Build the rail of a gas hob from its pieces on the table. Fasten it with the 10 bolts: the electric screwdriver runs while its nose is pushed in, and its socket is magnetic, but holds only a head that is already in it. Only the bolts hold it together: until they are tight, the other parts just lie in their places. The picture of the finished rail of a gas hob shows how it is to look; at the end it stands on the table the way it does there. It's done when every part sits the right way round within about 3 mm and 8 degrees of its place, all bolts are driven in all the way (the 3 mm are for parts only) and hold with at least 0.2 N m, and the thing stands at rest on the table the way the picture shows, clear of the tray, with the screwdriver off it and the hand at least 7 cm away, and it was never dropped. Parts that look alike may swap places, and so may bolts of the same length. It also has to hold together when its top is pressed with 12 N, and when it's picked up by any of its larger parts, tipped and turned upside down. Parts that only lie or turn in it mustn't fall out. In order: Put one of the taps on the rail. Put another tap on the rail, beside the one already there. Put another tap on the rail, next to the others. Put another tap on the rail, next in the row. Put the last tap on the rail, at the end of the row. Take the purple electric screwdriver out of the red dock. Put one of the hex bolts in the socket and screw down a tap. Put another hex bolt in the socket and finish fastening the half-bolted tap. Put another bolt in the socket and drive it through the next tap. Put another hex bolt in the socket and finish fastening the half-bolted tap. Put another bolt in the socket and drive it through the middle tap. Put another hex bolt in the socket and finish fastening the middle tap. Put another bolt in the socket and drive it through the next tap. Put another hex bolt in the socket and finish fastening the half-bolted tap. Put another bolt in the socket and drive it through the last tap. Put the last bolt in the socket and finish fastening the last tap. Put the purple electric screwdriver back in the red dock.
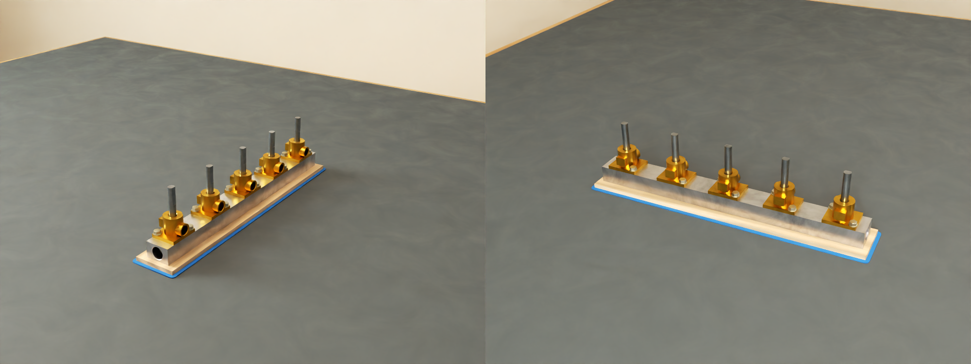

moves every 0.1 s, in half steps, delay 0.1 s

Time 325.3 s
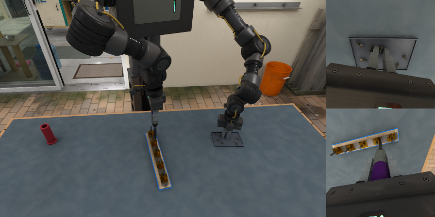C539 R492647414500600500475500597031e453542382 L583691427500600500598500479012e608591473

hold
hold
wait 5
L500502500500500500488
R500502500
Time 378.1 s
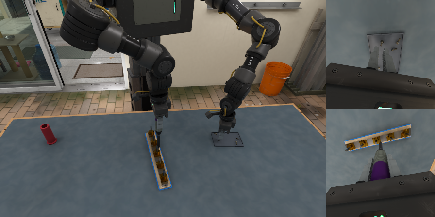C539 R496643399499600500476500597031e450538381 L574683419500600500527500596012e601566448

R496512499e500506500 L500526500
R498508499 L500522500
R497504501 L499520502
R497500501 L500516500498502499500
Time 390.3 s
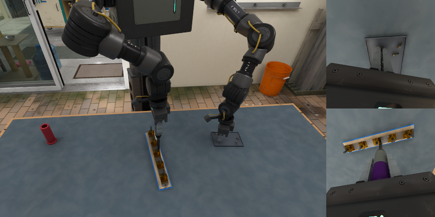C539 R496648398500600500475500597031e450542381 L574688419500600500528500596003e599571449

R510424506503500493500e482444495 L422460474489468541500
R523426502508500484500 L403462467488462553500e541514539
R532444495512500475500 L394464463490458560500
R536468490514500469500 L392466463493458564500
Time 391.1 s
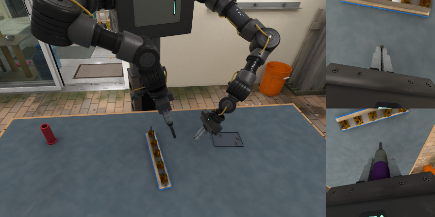C539 R506630397529595512475495597031e434534379 L538674407441577478475509596003e609579461

R517492494507500481500 L446484484502484535500
R513492494505500487500 L465488486503488525500
R508496497503500493500 L479492492501494515500
R504496500
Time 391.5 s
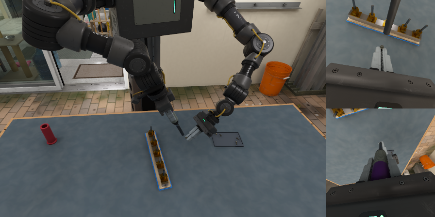C539 R510628395539590517474494596031e427537378 L528670403428563472463500593003e606586465

L499498502499500502500
hold
hold
R500498500501500498500
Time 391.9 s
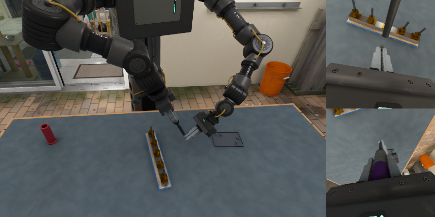C539 R510628396540590517474494596031e427537378 L528670403427562471463500593003e606587465

hold
hold
hold
hold
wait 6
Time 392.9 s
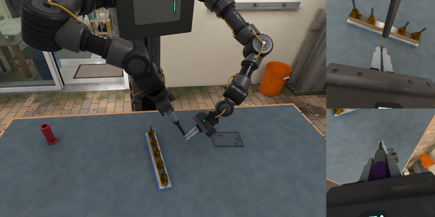C539 R510628395540590517474493596031e427538378 L528670403427562471463500593003e606587465

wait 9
R500504500
R503514503
R507522505
R507522505
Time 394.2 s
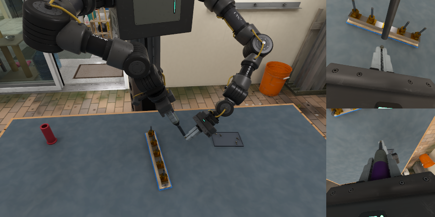C539 R511630396540590517474493596031e427539378 L528670403427562471463500593003e606587465

R506518502 L500500500
R504512501 L500498500
R504508501
R503506503
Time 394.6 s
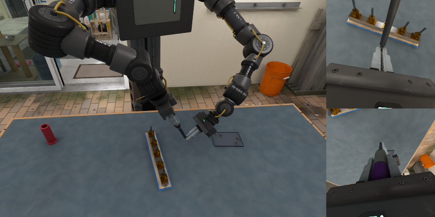C539 R512634396540590517474493596031e429542379 L528670403427562471463500593003e606587465

R503504503
R503500503
R503500503498496499500
R498500506494488498500
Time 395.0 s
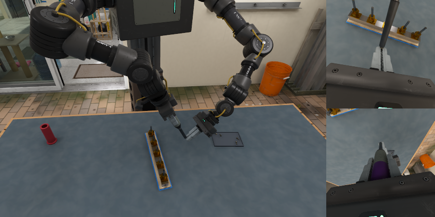C539 R512634396540590517473494596031e430543379 L528670403427562471463500593003e606587465

R495502502491478495500
R495504496490472494500
R500504494485466494500
R506500496481460495500
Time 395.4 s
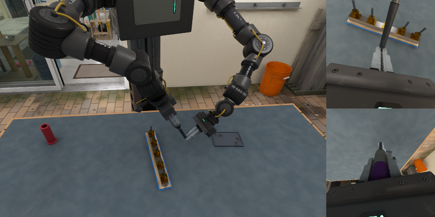C539 R512635396541589517460501591031e429543379 L528670403427562471463500593003e606587465

R508496501477454493500e520480499
R506496507474448490500
R501498509469436486500
R497498503465422484500
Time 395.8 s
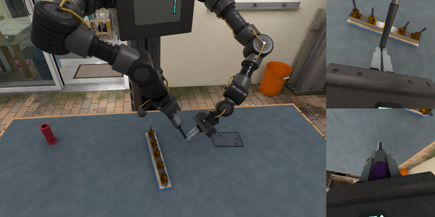C539 R513635397540590516428520567031e432539378 L528670403427562471463500593003e606587465

R496500499460410482500e511478500
R499500497456402481500
R503500499453398482500e511488500 L500500500
R502500501453398482500
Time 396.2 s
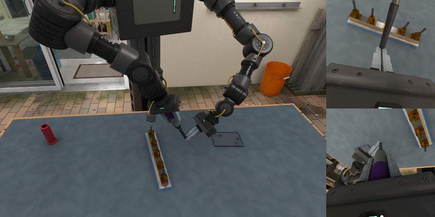C539 R513635396540590517409541503031e434536379 L528670403427562471463500593002e606587465

R502498501463418486500
R500498500480456490500
hold
hold
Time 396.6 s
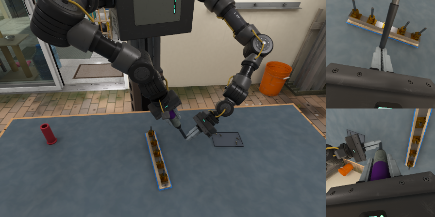C539 R513635396540590517418544463031e435535379 L528670403427562471463500593003e606587465

hold
hold
hold
hold
hold
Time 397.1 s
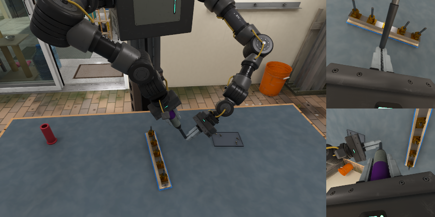C539 R513635396540590517418544463031e435535379 L528670403427562471463500593003e606587465

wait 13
L500500500500500500514
L500500500500500500512
hold
L499500502
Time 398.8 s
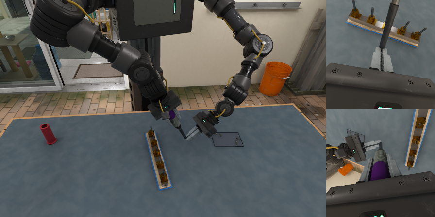C539 R513635396540590517418544463031e435535379 L528670403427562471463500593011e606587465

hold
R494488500499502502500 L509496505
R487476495501506503500 L522490509500500500496
R481472493507522509500 L544490519510492495500
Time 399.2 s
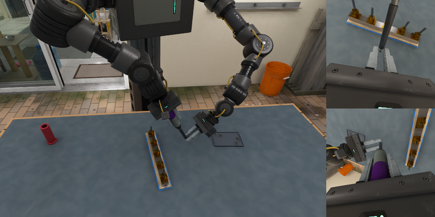C539 R513635396540590517418543464031e435534379 L528670403427562471463500593015e606587465

R476482491512540518500 L561494532523484490500
R473492492517556524500 L571504538537472482500
R471498491516564525500 L572512541547464478500
R471498491516568525500 L571516543551458474500
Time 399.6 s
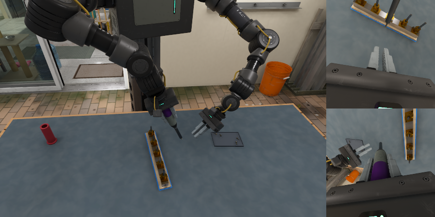C539 R508631395534593514408536488031e433531379 L539669408434570473453490588011e614582469

R469498490513570527500e515490501 L571518543548454471500
R470498488511572526500 L573518545545452468500
R472498489510572523500 L573518545543450467500
R471500491508572523500e515496501 L574518548538448468500
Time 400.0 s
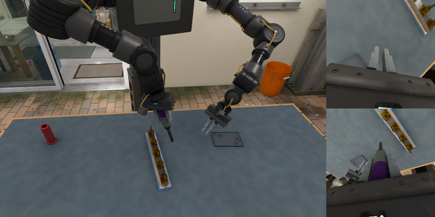C539 R502631392523597509408518535031e435530379 L553672417456588482426476563011e617577470

R471500491506572524500 L573518545534446466500e497490486
R471502491502572522500e523494502 L570516542529446464500
R471506491501572520500 L564518540524450464500e490506481
R476506491498568516500 L554518532518458470500
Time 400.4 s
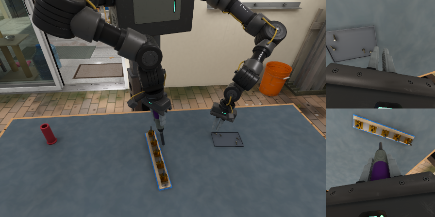C539 R496632390509599504439503579031e439529379 L569676426485599494404487523011e616574467

R476518495498562516500 L542534529514466475500
R485526499498544512500e523518502 L524532516508480484500
R492544503499526508500 L512532509
R496546505499512504500 L503520503501498498500
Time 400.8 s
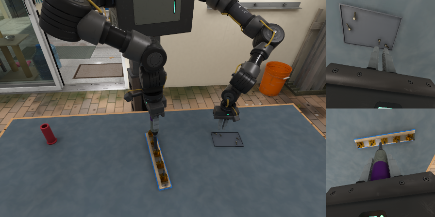C539 R492635389501600501471500596031e441532379 L576681431499600500400499503011e614577466

R499538504 L501510503
R501518503
R502506501 L500500500
hold
